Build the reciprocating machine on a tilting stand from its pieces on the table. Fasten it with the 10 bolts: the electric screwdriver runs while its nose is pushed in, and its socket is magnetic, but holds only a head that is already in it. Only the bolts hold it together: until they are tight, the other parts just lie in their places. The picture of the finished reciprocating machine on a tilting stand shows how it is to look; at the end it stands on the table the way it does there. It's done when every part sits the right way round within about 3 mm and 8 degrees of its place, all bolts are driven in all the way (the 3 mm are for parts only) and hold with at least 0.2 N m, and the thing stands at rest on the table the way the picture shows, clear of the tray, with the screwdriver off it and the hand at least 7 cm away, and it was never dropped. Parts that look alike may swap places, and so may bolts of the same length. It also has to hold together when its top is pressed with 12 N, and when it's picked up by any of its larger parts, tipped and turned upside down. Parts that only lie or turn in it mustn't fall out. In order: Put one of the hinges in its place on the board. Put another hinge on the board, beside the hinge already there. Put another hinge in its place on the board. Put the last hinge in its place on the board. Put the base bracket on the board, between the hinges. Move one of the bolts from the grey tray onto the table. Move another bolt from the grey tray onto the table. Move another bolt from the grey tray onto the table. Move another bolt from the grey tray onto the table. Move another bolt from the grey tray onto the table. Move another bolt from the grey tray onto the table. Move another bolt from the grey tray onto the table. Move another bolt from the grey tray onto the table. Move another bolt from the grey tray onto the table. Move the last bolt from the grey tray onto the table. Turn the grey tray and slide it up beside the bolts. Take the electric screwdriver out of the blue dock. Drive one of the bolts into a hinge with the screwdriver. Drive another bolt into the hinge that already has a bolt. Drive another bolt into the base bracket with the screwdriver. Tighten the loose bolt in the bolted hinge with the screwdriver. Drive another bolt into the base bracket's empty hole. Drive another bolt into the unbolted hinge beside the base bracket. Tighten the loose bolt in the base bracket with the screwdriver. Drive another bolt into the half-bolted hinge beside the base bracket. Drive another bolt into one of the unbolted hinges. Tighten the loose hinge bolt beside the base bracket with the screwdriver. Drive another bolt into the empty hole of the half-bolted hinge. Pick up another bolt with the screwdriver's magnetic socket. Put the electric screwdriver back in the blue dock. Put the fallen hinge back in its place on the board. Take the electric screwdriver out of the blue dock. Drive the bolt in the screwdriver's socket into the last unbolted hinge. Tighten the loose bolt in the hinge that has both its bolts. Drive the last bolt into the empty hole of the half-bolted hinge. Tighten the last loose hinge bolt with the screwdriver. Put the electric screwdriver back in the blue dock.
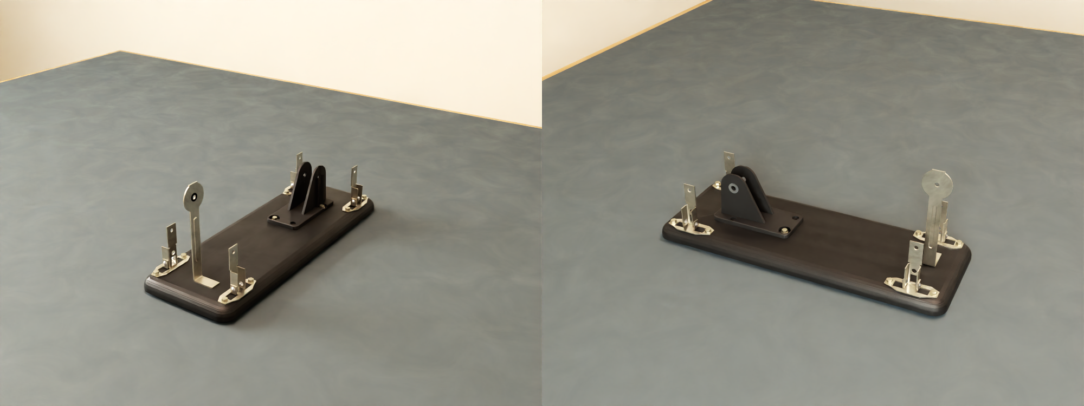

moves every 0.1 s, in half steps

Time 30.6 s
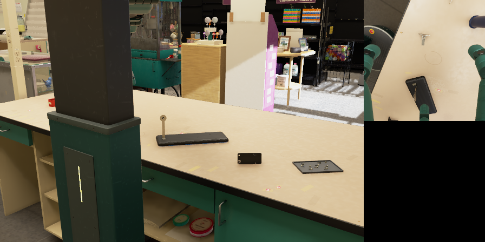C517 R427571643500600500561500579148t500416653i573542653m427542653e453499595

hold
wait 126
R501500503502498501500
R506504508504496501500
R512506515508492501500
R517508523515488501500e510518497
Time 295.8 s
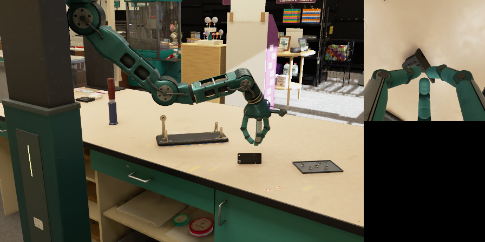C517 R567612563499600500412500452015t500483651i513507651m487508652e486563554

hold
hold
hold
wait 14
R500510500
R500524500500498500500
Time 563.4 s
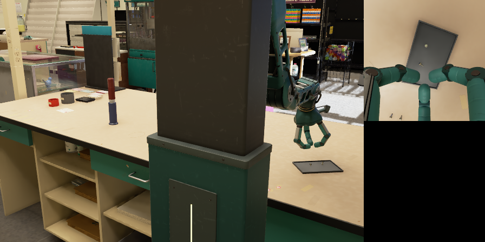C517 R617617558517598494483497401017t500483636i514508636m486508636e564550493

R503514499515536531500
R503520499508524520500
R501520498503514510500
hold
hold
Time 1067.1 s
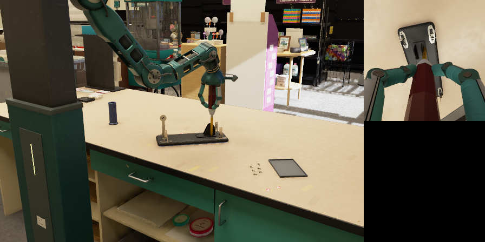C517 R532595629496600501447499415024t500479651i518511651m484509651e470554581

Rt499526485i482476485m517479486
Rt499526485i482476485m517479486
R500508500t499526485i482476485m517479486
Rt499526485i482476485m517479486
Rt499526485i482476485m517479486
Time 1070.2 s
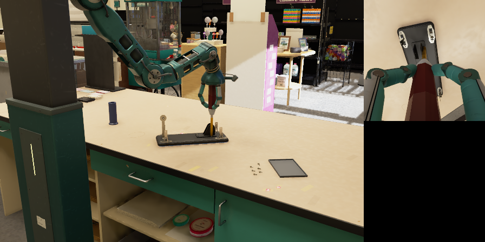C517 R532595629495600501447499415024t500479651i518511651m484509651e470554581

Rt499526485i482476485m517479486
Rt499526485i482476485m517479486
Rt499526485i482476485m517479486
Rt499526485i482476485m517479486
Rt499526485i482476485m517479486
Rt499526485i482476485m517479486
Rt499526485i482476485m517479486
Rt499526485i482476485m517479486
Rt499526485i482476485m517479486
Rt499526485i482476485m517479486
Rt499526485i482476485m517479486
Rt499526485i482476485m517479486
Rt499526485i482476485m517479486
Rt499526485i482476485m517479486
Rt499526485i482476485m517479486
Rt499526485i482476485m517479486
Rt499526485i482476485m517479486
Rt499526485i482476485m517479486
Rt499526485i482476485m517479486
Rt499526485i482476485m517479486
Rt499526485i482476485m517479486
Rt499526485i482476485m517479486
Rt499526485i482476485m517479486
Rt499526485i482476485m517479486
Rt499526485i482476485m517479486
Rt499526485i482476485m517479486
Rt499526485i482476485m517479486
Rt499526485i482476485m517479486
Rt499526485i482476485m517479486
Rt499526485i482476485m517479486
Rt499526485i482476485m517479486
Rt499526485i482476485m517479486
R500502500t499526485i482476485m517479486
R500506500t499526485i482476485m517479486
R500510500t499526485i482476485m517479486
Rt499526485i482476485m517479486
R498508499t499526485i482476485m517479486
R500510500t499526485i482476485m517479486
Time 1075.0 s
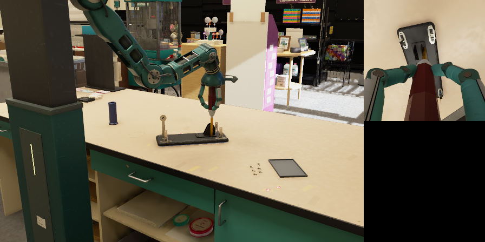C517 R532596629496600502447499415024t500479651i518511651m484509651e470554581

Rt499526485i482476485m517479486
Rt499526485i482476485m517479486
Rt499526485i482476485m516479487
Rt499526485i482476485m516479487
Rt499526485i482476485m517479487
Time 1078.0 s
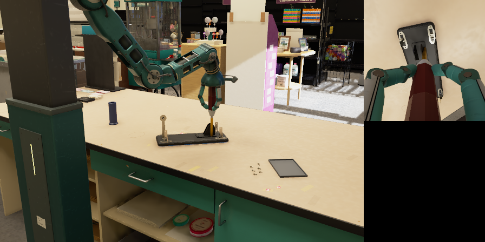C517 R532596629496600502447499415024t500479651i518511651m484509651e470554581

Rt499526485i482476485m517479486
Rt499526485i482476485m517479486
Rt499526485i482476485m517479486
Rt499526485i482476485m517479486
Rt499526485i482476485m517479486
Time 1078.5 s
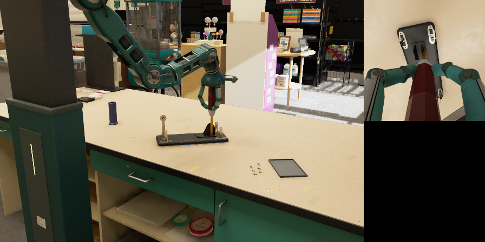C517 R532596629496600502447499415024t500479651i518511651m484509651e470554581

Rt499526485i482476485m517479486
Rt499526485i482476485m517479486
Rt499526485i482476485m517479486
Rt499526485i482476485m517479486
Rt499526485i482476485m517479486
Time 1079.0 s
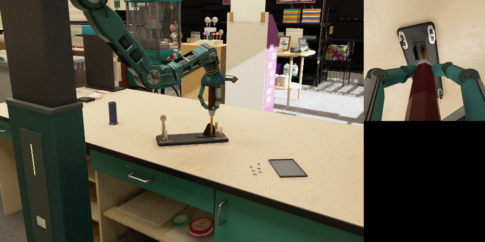C517 R532596629496600502447499415024t500479651i518511651m484509651e470554581

Rt499526485i482476485m517479486
Rt499526485i482476485m517479486
Rt499526485i482476485m517479486
Rt499526485i482476485m517479486
Rt499526485i482476485m517479486
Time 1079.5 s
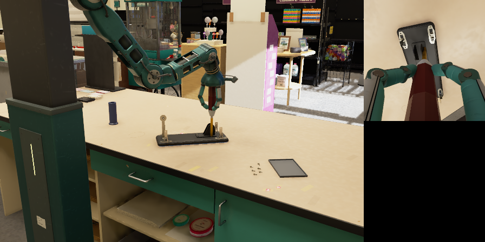C517 R532596629496600502447499415024t500479651i518511651m484509651e470554581

Rt499526485i482476485m517479486
Rt499526485i482476485m517479486
R500500500t499526485i482476485m517479486
R499476497t499526485i482476485m517479486
R498462487501494498500t499526485i482476485m517479486
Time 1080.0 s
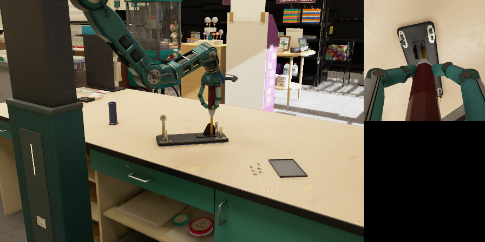C517 R531595629495600501447498415024t500479651i518511651m484509651e470554581

R500462464505482493500t499526485i482476485m517479486
R495480437508474490500t499526485i482476485m517479486
R494502421511470487500t499526485i482476485m517479486
R492518414512468483500t499526485i482476485m517479486
R494520415516472478500t499526485i482476485m517479486
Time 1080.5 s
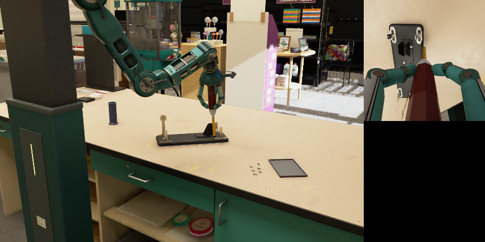C517 R531591615503600508465508407024t500479651i518511651m484509651e465560570

R493516417518478474500t499526485i482476485m517479486
R491510416516482472500t499526485i482476485m517479486
R491506418518488468500t499526485i482476485m517479486
R492502421516494466500t499526485i482476485m517479486
R493500425515498465500t499526485i482476485m517479486
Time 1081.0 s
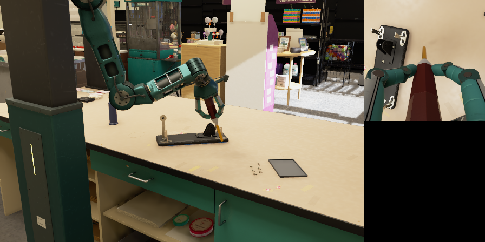C517 R530594592530591527487532406024t500479651i518511651m484509651e447568556

R491500429513502464500t499526485i482476485m517479486
R492502432510506465500t499526485i482476485m517479486
R491506435508510465500t499526485i482476485m517479486
R492514438504514463500t499526485i482476485m517479486
R492530440502518465500t499526485i482476485m517479486
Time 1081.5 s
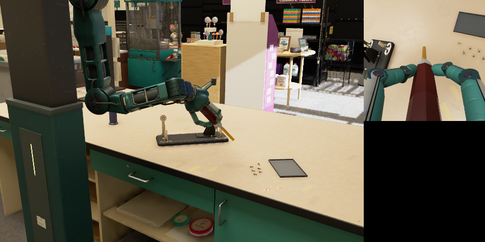C517 R529595574560573533494544411024t500479651i518511651m484509651e429570555

R492542444499520468500t499526485i482476485m517479486
R493552447496522469500t499526485i482476485m517479486
R495556447496524469500t499526485i482476485m517479486
R495558449494526470500t499526485i482476485m517479486
R494556451492526474500t499526485i482476485m517479486
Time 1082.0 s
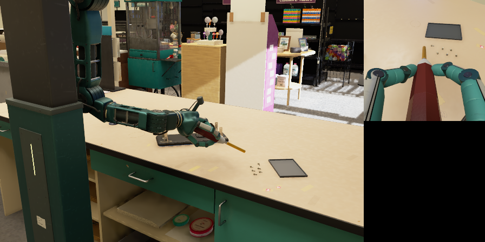C517 R528608559584552516489545412024t500479651i518511651m484509651e419570559

R496552458493522478500t499526485i482476485m517479486
R499544468493518483500t499526485i482476485m517479486
R505536480t499526485i482476485m517479486
R509526493497504497500i482476485m517479486
R506512500i482476485m517479486
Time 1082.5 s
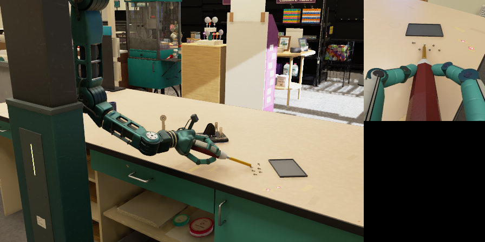C517 R529620551591541502483544412024t500479651i518511651m484509651e421570558

Ri482476485m517479486
R498498499i482476485m517479486
Ri482476485m517479486
Ri482476485m517479486
Ri482476485m517479486
Ri482476485m517479486
Ri482476485m517479486
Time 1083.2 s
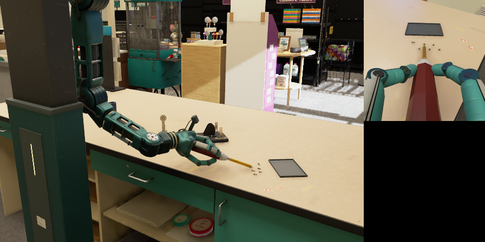C517 R529620551591541502482543412024t500479651i518511651m484509651e422570558

Ri482476485m517479486
Ri482476485m517479486
Ri482476485m517479486
Ri482476485m517479486
Ri482476485m517479486
Ri482476485m517479486
Ri482476485m517479486
Ri482476485m517479486
Ri482476485m517479486
Ri482476485m517479486
Ri482476485m517479486
Ri482476485m517479486
Ri482476485m517479486
Ri482476485m517479486
Ri482476485m517479486
Ri482476485m517479486
Ri482476485m517479486
Ri482476485m517479486
Ri482476485m517479486
Ri482476485m517479486
Ri482476485m517479486
Ri482476485m517479486
Ri482476485m517479486
Ri482476485m517479486
Ri482476485m517479486
Rt499526486i482476486m517479486
Rt499526486i482476486m517479486
Ri482476485m517479486
Rt499526486i482476485m517479486
Rt499526486i482476485m517479486
R506498502i482476485m517479486
R519500500499500502500i482476485m517479486
R530500500501500504500i482476485m517479486
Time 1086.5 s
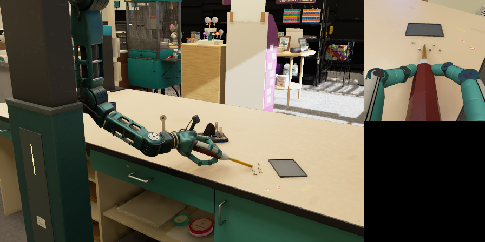C517 R531620551591542502482543411024t500479651i518511651m484509651e423570557

R529500502i482476485m517479486
R525498502i482476485m517479486
R519498500i482476485m517479486
R519496500i482476485m517479486
R517498500i482476485m517479486
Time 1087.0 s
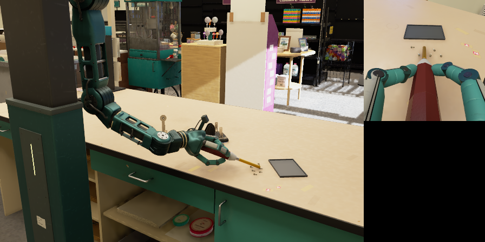C517 R537620551590543502482543412024t500479651i518511651m484509651e428570555

R520498498i482476485m517479486
R520500498i482476485m517479486
R519500500i482476485m517479486
R518498502i482476485m517479486
R518498502i482476485m517479486
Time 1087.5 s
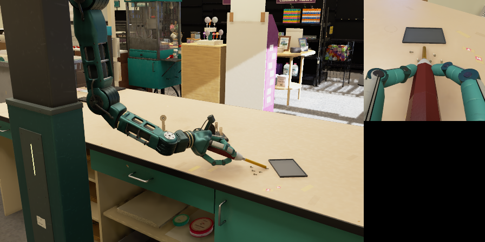C517 R542620551590543502482543412024t500479651i518511651m484509651e433570553

R519498500i482476485m517479486
R517498500i482476485m517479486
Ri482476485m517479486
R498498499i482476485m517479486
R485498499i482476485m517479486
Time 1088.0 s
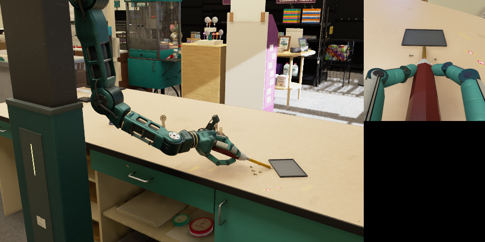C517 R546620551590543502482543412024t500479651i518511651m484509651e436570552

R477500500t499526486i482476485m517479486
R472502501t499526486i482476485m517479486
R477504500t499526486i482476485m517479486
R487504500t499526486i482476485m517479486
R498502499t499526486i482476485m517479486
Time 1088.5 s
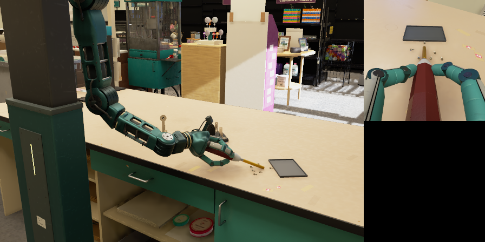C517 R541621551590543502482543412024t500479651i518511651m484509651e432570553

R504500499t499526486i482476485m517479486
R506498500t499526486i482476485m517479486
R506500500t499526486i482476485m517479486
R504500499t499526486i482476485m517479486
Rt499526486i482476485m518479486
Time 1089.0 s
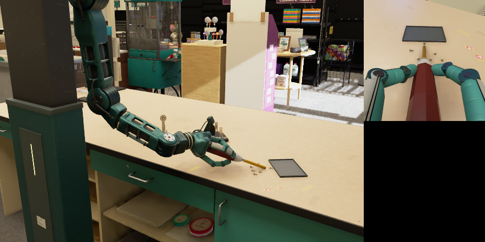C517 R542622551590543502482543412024t500479651i518511651m484509651e433570553

Ri482476485m518479485
Ri482476485m518478485
Ri482476485m518478485
R500498500i482476485m518478485
Ri482476485m518478485
Ri482476485m518478485
Ri482476485m518478485
Ri482476485m518478485
Ri482476485m518478485
Ri482476485m518478485
Ri482476485m518478485
Ri482476485m518478485
Ri482476485m518478485
Ri482476485m518478485
Ri482476485m518478485
Ri482476485m518478485
Ri482476485m518478485
Ri482476485m518478485
Ri482476485m518478485
Ri482476485m518478485
Ri482476485m518478485
Ri482476485m518478485
Ri482476485m518478485
Ri482476485m518478485
Ri482476485m518478485
Ri482476485m518478485
Rt499526486i482476485m518478485
Rt499526486i482476485m518478485
Rt499526486i482476485m518478485
Rt499526486i482476485m518478485
Rt499526486i482476485m518478485
Rt499526486i482476485m518478485
Rt499526486i482476485m518478485
Rt499526486i482476485m518478485
R502498501t499526486i482476485m518478485
R506498500t499526486i482476485m518478485
R510498501t499526486i482476485m518478485
R513498500t499526486i482476485m518478485
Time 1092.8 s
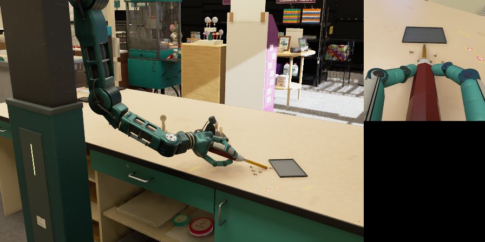C517 R544621551590543502482543412024t500479651i518511651m484509651e435570553

R513500500t499526486i482476485m518478485
R508500501t499526486i482476485m518478485
R506498500t499526486i482476485m518478485
R506498500t499526486i482476485m518478485
R506498500t499526486i482476485m518478485
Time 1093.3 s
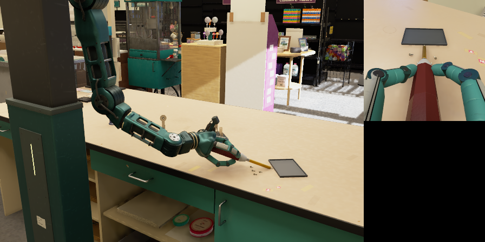C517 R546621551590543502482543412024t500479651i518511651m484509651e437569552

R506498500t499526486i482476485m518478485
R506498500t499526486i482477485m518478485
Rt499526486i482477485m518478485
R496500499t499526486i482477486m518478485
R492500499t499526486i482477486m518478485
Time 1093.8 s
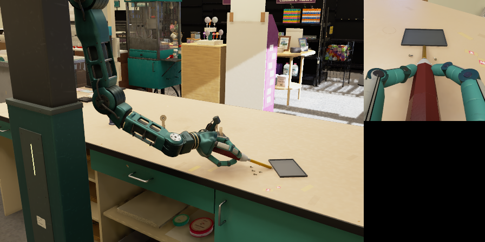C517 R547622551590543502482543412024t500479651i518511651m484509651e438569552

R489500500506504500500t499526486i482477486m518478485
R494498500521510501500t499526486i482477486m518478485
R497498501523510500500t499526486i482477486m518478485
R502498501t499526486i482477486m518478485
R506498500t499526486i482477486m518478485
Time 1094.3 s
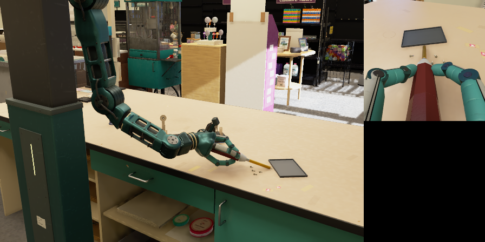C517 R546621551590543503477553419024t500479651i518511651m484509651e437569552

R508498501502500501500t499526486i482477486m518478485
Rt499526486i482477486m518478485
R502498501t499526486i482477486m518478485
R500498500t499526486i482477486m518478485
R498498499t499526486i482477486m518478485
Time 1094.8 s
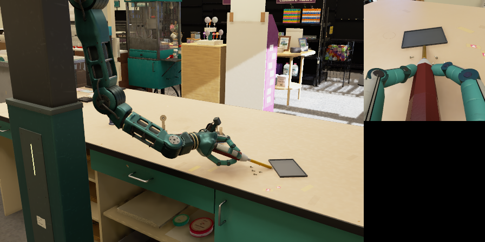C517 R547621552590543503477554419024t500479651i518511651m484509651e438569552

R494496500497500501500t499526486i482477486m518478485
R487494500494498500500t499526486i482477486m518478485
R483494500489496500500t499526486i482477486m518478485
R482494498487494500500t499526486i482477486m518478485
R484494498487494500500t499526486i482477486m518478485
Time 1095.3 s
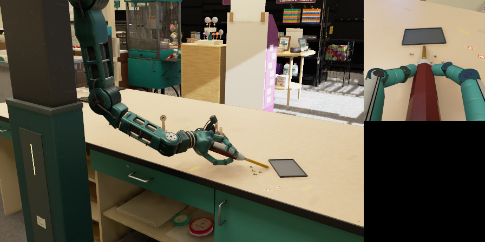C517 R544620551590543502479547414024t500479651i518511651m484509651e435570553

R487498500487496500500t499526486i482477486m518478485
R494498500492496499500t499526486i482477486m518478485
R497498501496498499500t499526486i482477486m518478485
Rt499526486i482477486m518478485
Rt499526486i482477486m518478485
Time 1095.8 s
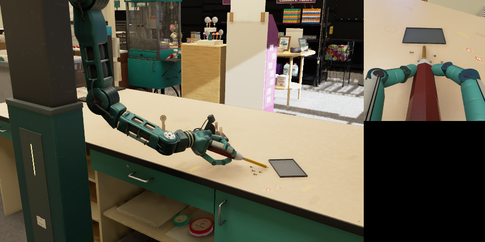C517 R543620551590543502481543412024t500479651i518511651m484509651e433570553

Rt499526486i482477486m518478485
Rt499526486i482477486m518478485
Rt499526486i482477486m518478485
Rt499526486i482477486m518478485
Rt499526486i482477486m519478485
Rt499526486i482477486m519478485
Rt499526486i482477486m519478485
Rt499526486i482477486m519478485
Rt499526486i482477486m519478485
Rt499526486i482477486m519478485
Rt499526486i482477486m519478485
Rt499526486i482477486m519478485
Rt499526486i482477486m519478485
Rt499526486i482477486m519478484
Rt499526486i482477486m519478484
Rt499526486i482477486m519478484
Rt499526486i482477486m519478485
Rt499526486i482477486m519478485
Rt499526486i482477486m519478484
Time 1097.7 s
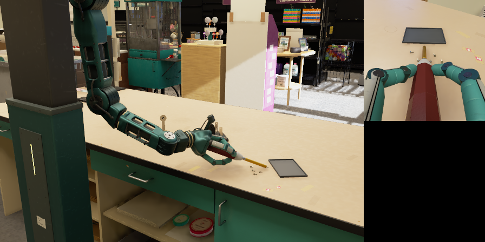C517 R542620551590543502481543412024t500479651i518511651m484509651e433570553

Rt499526486i482477486m519478484
Rt499526486i482477486m519478484
Rt499526486i482477486m519478484
Rt499526486i482477486m519478484
Rt499526486i482477486m519478484
Rt499525486i482477486m519478484
Rt499525486i482477486m519478484
Rt499526486i482477486m519478484
Rt499526486i482477486m519478484
Rt499525486i482477486m519478484
Rt499525486i482477486m519478484
Rt499525486i482477486m519478484
Rt499526486i482477486m519478484
R498480499t499526486i482477486m519478484
R500456500t499525486i482477486m519478484
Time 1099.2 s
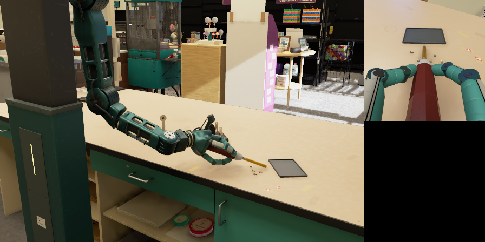C517 R542619551590543502481543412024t500479651i518511651m484509651e432570553

R500428500t499525486i482477486m519478484
R500406500t499525486i482477486m519478484
R498396499t499525486i482477486m519478484
R498392499t499525486i482477486m519478484
R502392507500498500500t499525486i482477486m519478484
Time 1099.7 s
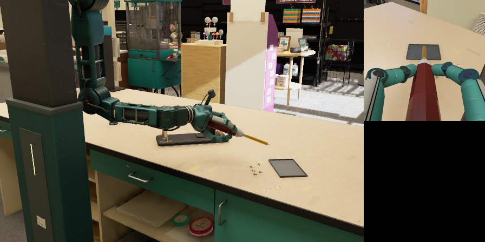C517 R542595551590543502481543412024t500479651i518511651m484509651e425570556

R504396518501492503500t499525486i482477486m519478484
R514420543502482507500t499525486i482477486m519478484
R525450568503474510500t499525486i482477486m519478484
R530476583504468512500t499525486i482477486m519478484
R531490587505466517500t499525486i482477486m519478484
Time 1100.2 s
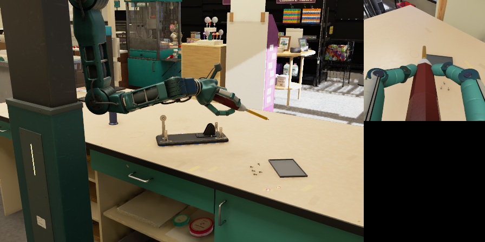C517 R546578563586549515492543410024t500479651i518511651m484509651e433570554

R525496585502466518500t499525486i482477486m519478484
R519496585500466517500t499525486i482477486m519478484
R512496585500466519500t499525486i482477486m519478484
R509494584496468522500t499525486i482477486m519478484
R504496580494470523500t499525486i482477486m519478484
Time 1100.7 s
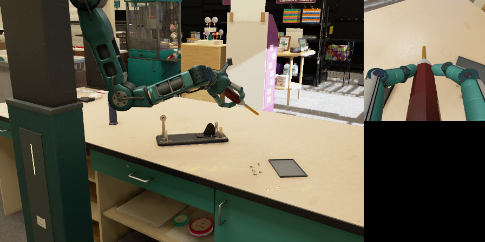C517 R551578587567562540512544411024t500479651i518511651m484509651e452566554

R499496580492472523500t499525486i482477486m519478484
R494496576490472522500t499525486i482477486m519478484
R490494575488474523500t499525486i482477486m519478484
R487494574485476524500t499525486i482477486m519478484
R483494571483478524500t499525486i482477486m519478484
